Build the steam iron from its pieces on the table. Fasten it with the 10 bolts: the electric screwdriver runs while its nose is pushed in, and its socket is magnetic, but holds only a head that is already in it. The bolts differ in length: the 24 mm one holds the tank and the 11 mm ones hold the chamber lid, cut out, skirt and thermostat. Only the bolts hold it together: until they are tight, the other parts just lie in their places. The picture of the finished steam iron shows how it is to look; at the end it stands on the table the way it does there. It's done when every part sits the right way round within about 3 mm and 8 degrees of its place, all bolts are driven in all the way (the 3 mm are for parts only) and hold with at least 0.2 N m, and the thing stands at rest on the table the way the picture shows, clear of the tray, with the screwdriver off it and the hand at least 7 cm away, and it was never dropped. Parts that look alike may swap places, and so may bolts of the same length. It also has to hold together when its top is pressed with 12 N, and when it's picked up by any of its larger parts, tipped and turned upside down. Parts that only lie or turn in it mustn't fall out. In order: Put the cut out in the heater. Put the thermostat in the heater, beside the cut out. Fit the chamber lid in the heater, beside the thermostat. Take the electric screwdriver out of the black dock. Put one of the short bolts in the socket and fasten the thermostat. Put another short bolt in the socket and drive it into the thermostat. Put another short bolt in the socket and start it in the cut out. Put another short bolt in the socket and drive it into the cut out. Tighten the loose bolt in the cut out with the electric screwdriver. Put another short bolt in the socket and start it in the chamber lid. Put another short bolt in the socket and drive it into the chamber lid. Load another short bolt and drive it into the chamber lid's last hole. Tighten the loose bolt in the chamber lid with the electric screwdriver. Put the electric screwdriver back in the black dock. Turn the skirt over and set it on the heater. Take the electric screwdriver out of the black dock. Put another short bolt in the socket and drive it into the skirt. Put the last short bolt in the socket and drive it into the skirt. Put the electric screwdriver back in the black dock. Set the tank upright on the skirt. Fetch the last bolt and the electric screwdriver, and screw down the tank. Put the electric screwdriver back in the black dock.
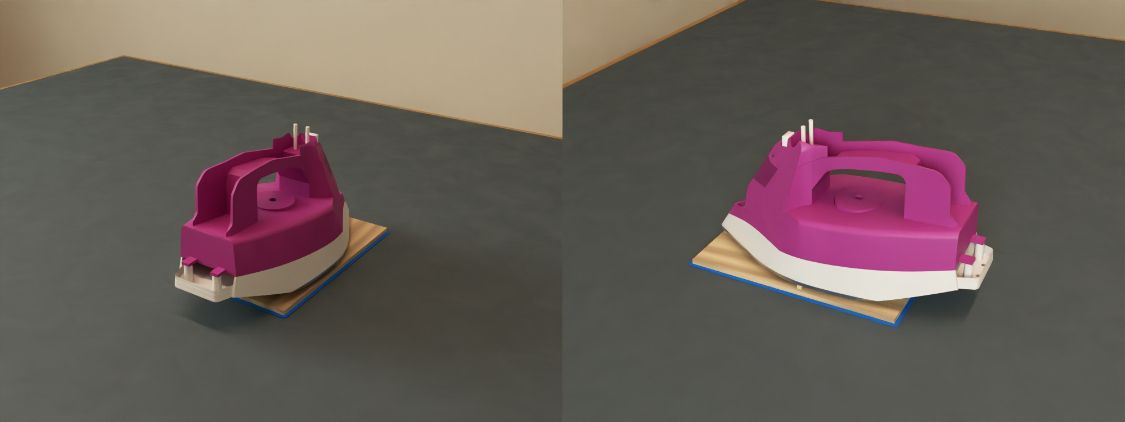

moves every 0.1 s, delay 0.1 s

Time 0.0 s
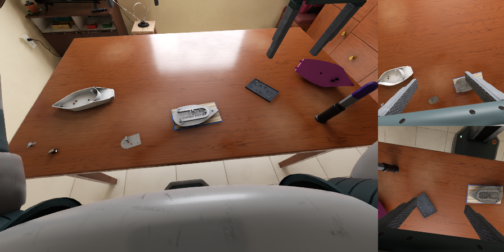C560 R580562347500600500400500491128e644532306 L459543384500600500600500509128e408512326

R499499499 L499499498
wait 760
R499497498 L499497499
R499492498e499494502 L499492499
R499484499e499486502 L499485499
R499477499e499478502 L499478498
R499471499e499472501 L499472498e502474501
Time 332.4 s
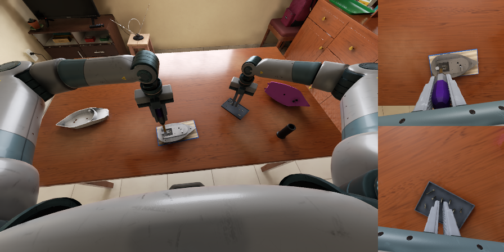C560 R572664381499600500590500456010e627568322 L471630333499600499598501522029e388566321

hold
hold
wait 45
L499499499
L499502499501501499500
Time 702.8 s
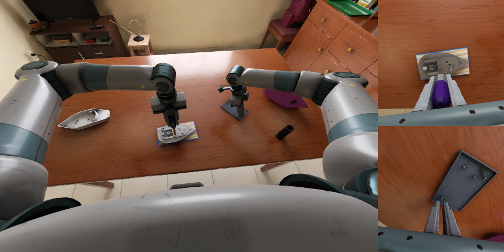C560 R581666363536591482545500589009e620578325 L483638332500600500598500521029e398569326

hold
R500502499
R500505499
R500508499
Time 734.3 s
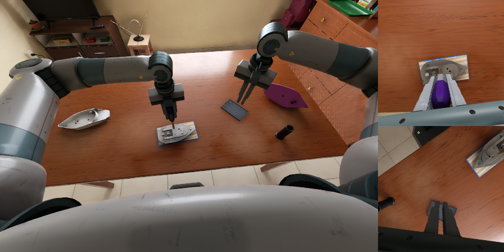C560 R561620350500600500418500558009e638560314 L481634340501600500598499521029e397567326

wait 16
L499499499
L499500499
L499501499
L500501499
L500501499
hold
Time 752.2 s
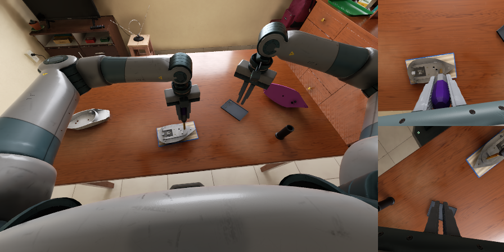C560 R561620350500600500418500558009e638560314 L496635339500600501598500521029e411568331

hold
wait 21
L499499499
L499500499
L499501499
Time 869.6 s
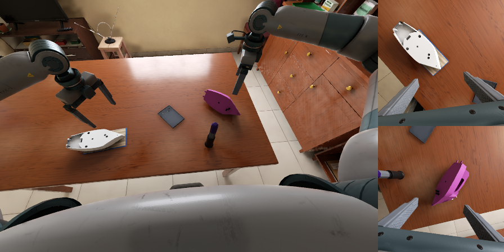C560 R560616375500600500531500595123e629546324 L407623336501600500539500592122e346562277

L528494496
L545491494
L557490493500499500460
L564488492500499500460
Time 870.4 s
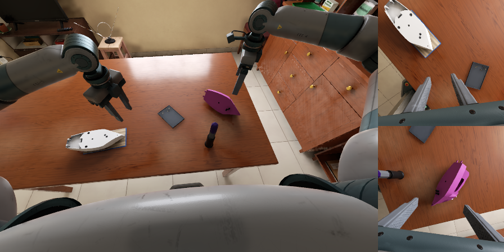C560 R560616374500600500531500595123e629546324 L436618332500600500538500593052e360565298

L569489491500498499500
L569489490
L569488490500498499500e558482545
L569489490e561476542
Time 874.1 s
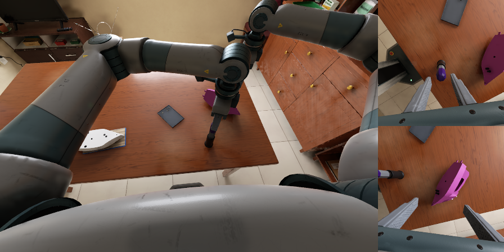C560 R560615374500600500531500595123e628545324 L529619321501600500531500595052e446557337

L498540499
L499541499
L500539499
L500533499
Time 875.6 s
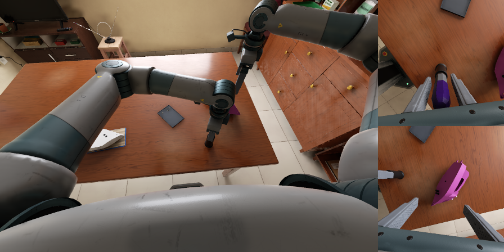C560 R560615374500600500531500595123e628545324 L529644321501600500532500595052e444573334

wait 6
L499499499500500500460
L499499499500500500460
L499499499500500500460
L499499499500500500471
hold
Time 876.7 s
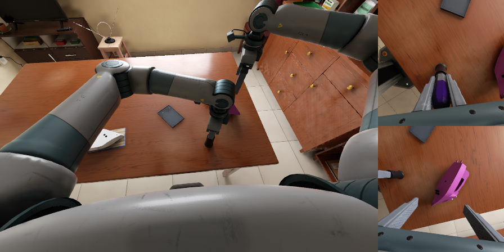C560 R560615374500600500531500595123e628545324 L529644321501600500532500595029e444573334

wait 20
L499497499
L499489499
L499477499
L499464499
L499455499
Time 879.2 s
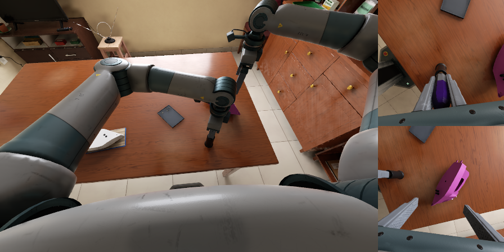C560 R560615374500600500531500595123e628545323 L529641321501600500531500595029e444572334

L499452499
L500451499
L499452498
L499453498
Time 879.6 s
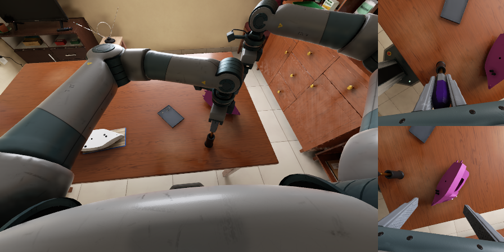C560 R560615374500600500531500595123e628545324 L529625321501600500532500595029e445563336

L499457498
L500465498
L499478498
L499488499
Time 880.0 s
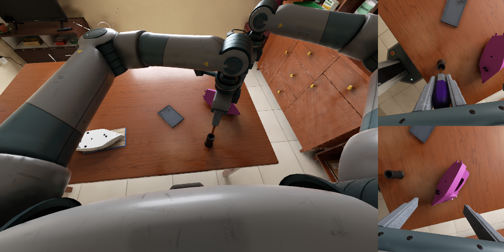C560 R560615374500600500531500595123e628545324 L529612321501600500532500595029e445554337

hold
hold
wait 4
B500502500
B500509500
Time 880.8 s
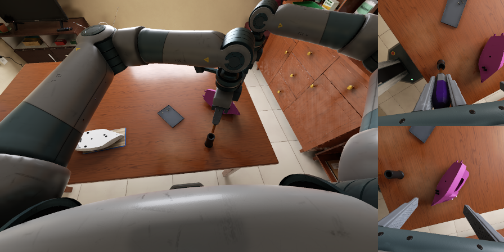C560 R560615374500600500531500595123e628545324 L529611321501600500532500595029e445552337

B500519499
B500530499
B500540499
B500549499
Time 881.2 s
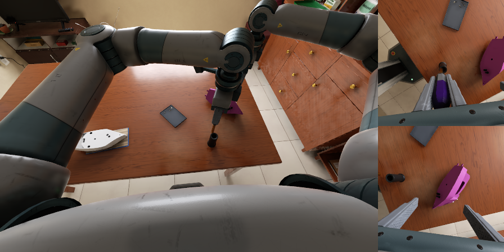C560 R559615374499600500531500595123e626545324 L528611321500600500532500595029e443552337

B500556499
B500562498
B499566498
B499570498
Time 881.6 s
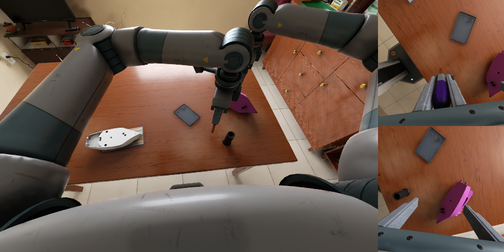C560 R559615374500600500530500595123e627545324 L528611321501600500532500595029e445552337

B500572499
B500572498
B500570498
B500567498
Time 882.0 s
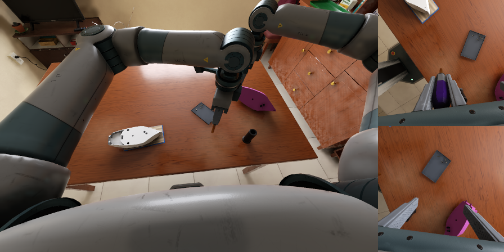C560 R560615374500600500531500595123e628545324 L529611321501600500532500595029e445552337

B500562499
B500556499
B500549499
B500541499
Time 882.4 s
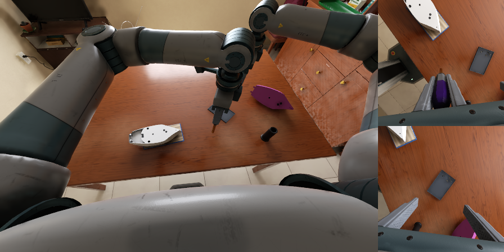C560 R560615374500600500531500595123e629545324 L529611321501600500532500595029e446552337

B500531499
B500521499
B500511500
hold
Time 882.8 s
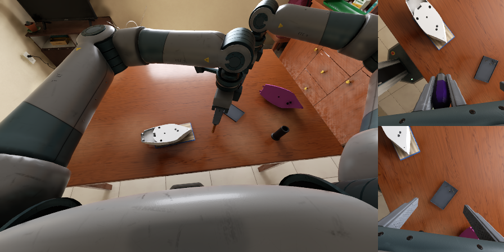C560 R560614374500600500531500595123e629545324 L529610321501600500532500595029e447552337

hold
hold
hold
hold
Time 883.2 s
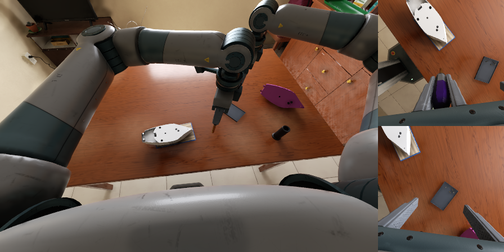C560 R560615374500600500531500595123e628545323 L529611321501600500532500595029e445552337

hold
hold
hold
hold
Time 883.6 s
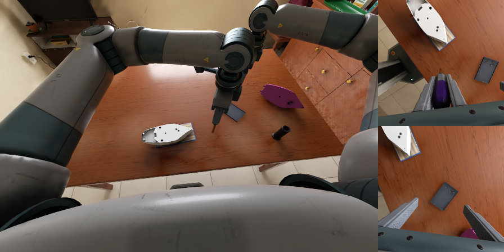C560 R560615374500600500531500595123e628545324 L529611321501600500532500595029e446552337

hold
hold
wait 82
R499504500501497500500
R498515502502492499500
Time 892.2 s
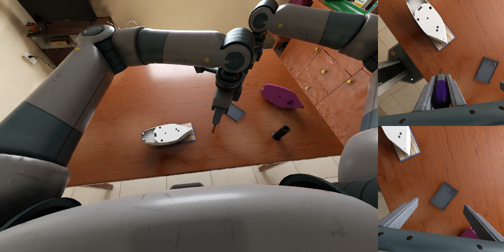C560 R560615374500600500531500595123e628545324 L529611321501600500532500595029e445552337

R498528505504483498500
R497540509507472497500
R497545511509463495460
R497545510510456493460
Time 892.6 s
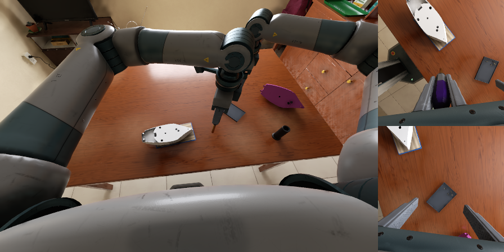C560 R559622376501600504515496599123e627549324 L529611321501600500532500595029e445552337

R497540509510453491460
R497536509510452489460e496512502
R498535509510452488460
R498535509510452486465
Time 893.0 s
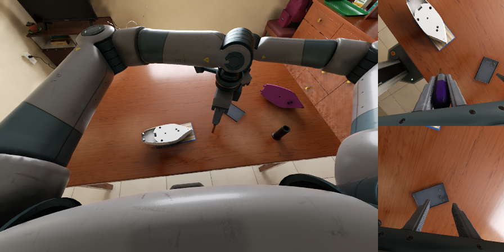C560 R559637380505599517462487592044e626555325 L529611321501600500532500595029e445552337

R498540508509453484500
R498543509508455483500
R498545508507460484500
R498544506506468486500e487517507
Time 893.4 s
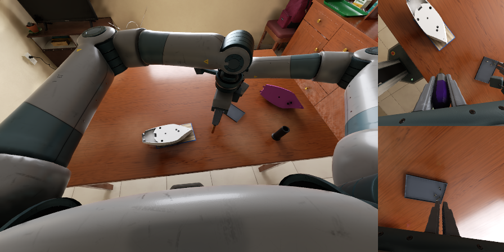C560 R558652384509595530418490556007e624560326 L529612321501600500532500595029e445553337

R498537503504477490500
R499528501
R499518500501495498500
R499511499
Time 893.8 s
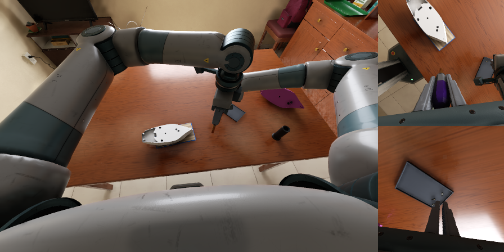C560 R558665385511592538404499528007e620565328 L529611321501600500532500595029e446552337

R499506498
hold
hold
R499499499
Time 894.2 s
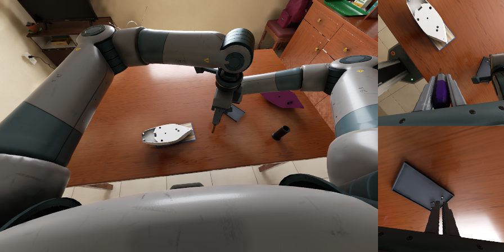C560 R558668385510592539404500527007e619567328 L529611321501600500532500595029e446552337

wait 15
R500499499
R500503500501499499500
R500506501
R500509500
R500508500
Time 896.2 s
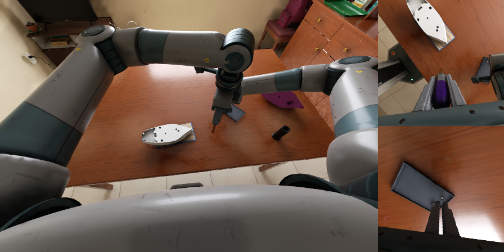C560 R558669386511591539404500526007e619567328 L529611321501600500532500595029e446552337

R500506499
R500504499500499500500
hold
hold
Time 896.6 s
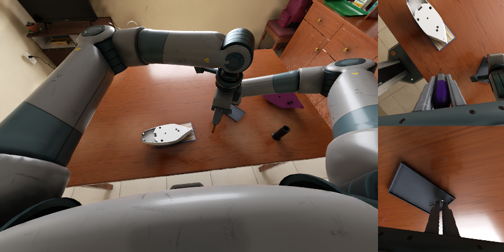C560 R558672386511591539403500526007e619569328 L529611321501600500532500595029e446552337

hold
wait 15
R499500499500500500497
hold
hold
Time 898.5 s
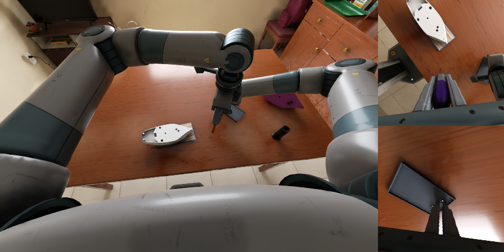C560 R558672386510591539403500525001e619569328 L529611321501600500532500595029e446552337

hold
hold
hold
hold
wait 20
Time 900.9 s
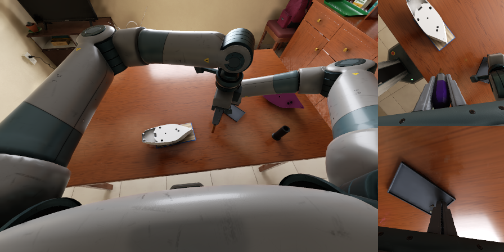C560 R558672386510591539403500525002e619569328 L529611321501600500532500595029e446552337

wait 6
R499498499 L499498500500501500500
R499490499 L497497507500508500500
R499480498500501501500 L495497515500516500500
R494467492498504507500 L493496522500529500500
R489460484494509515500 L491496525500539500500
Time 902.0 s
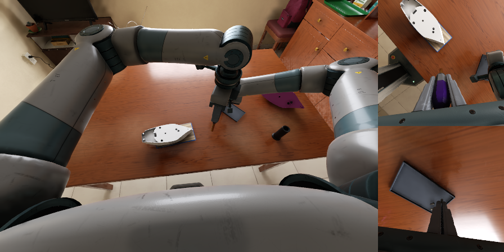C560 R558669386510592539403499526002e619568328 L528611324501600499542500591029e445552337

R481462473489515525500 L491496525501546500500
R476469465485519533500 L492497523501549500500
R473478462481522536500e533498473 L493498521501550500500
R472483463477523537500 L494499520500550500500
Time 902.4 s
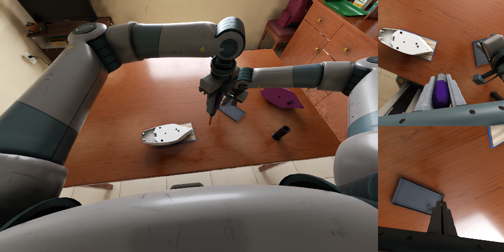C560 R552657377489595528413477543002e629563322 L526610333501600500582500558029e441551337

R472488465474523535500 L493499520500550500500
R472489466471523534500 L493500521500550500500
R473492466468521532500 L492504523501549500500
R472492465466520530500 L492509524501546500500
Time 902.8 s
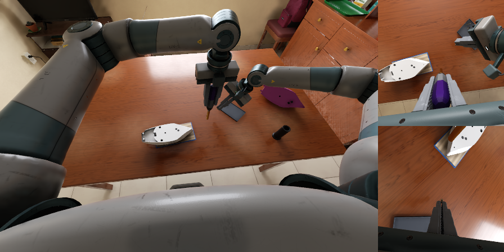C560 R543653365456590507441465572002e637564313 L524609340501600499600499503029e439550337

R468494463464518528500 L493514519500536500500
R465497461463516525500 L495517513500525500500
R464502464467512520500 L497517505500513500500
R465506470474509515500 L499515501
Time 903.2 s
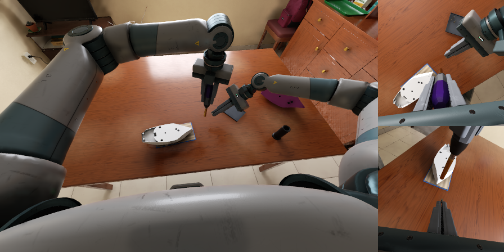C560 R533651353430570486466485593002e639572309 L522615347501600499593499464029e437552337

R470508479483505510500 L499511499
R477509487 L499507499
R485507493 L499503499
R491505496
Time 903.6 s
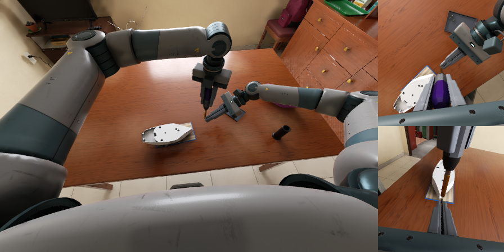C560 R524654347421558478473501596002e635582309 L522619347501600499592499461029e437555337

R496503497 L499499499500501500500
R498501498
hold
hold
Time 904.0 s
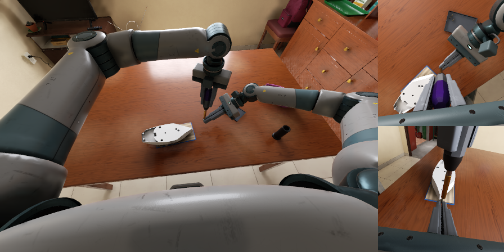C560 R522656346421557478473500596002e634583309 L522619347500600499592499461029e437555337

hold
hold
hold
R499499499500500500497
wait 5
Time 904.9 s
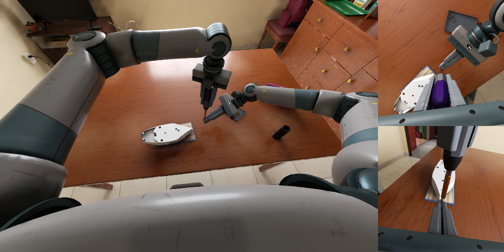C560 R522656346421557478473501596001e634583309 L522619347500600499592499461029e437555337

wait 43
L498499498
L496502496
L496504496
L497505497
L498504499
R500498499 L499503499
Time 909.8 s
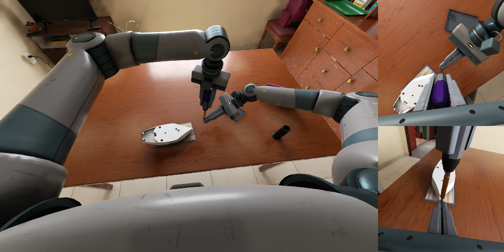C560 R522656346421557478473501596001e634583310 L521621346500600499592499461029e437556337

hold
hold
hold
hold
hold
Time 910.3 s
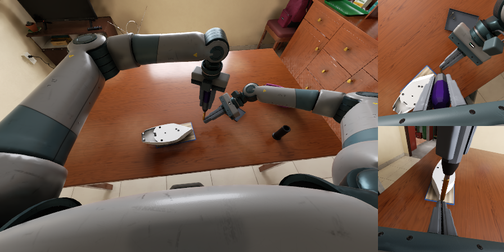C560 R522655346421557478473501596001e634583309 L521622346500600499592499461029e436557337

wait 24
L499499499
L499500499
L499501499500496500500
L499500498500490500500
L499500498500482500500
L499499498500475500500
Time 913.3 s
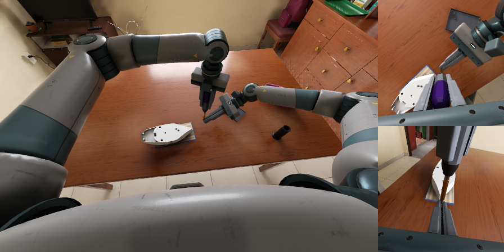C560 R523655346421557478473501596001e634583309 L521623347500600499593499464029e436558337

L499499499500471500500
Re498498502 L499499499500469500500
L499499499501468500500
L499499499501468500500
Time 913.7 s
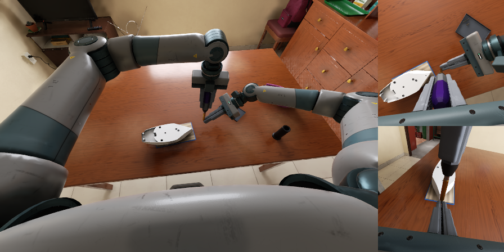C560 R522656346421558478473501596001e634583310 L521623346501600499600499495029e436558336

L499499498500469500500
L499499499500469500500
L499498499500469500500
L498498498500469500500
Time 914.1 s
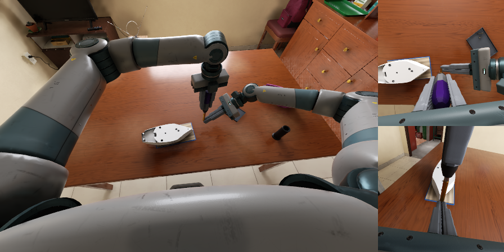C560 R522656346421557477473500596001e634583310 L521624346501600499595500531029e436560336

L498498498500469500500
L498498498500469500500
L499498499500473501500
L499499499500481501500
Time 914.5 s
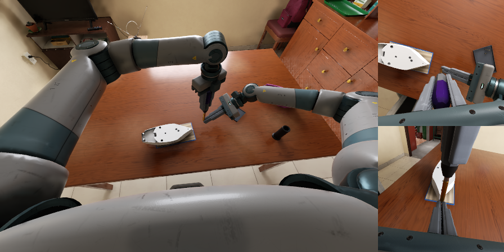C560 R522656346421557477473501596001e634583310 L521624346501600500578499563029e436561336

L499499499500493501500
L499499499500504500500
L498499498500513500500
L498499498500517500500
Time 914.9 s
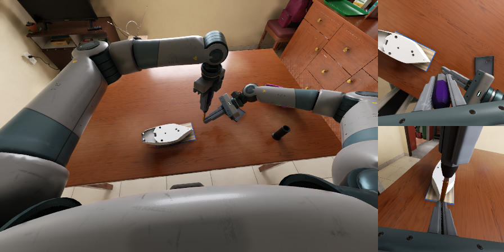C560 R522656346421557478473501596001e634583310 L521624346501600499568500573029e436561336

L499499498500514500500
L499499499
hold
L499499499500501500500
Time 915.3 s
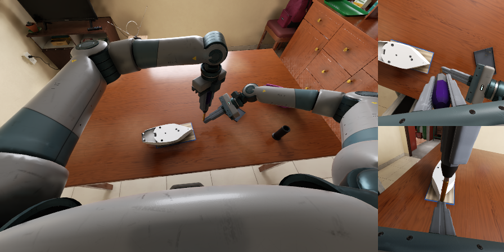C560 R522656346421557477473501596000e634583310 L521624346501600499579500562029e436561336

hold
hold
L499498498
hold
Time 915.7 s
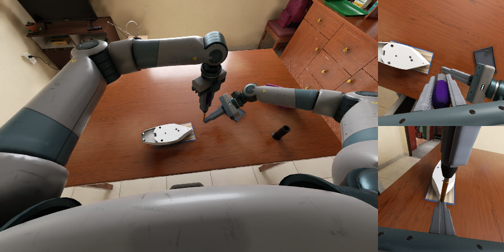C560 R522656346421557477473501596000e634583310 L521624346501600499579500561029e436561336

hold
hold
hold
hold
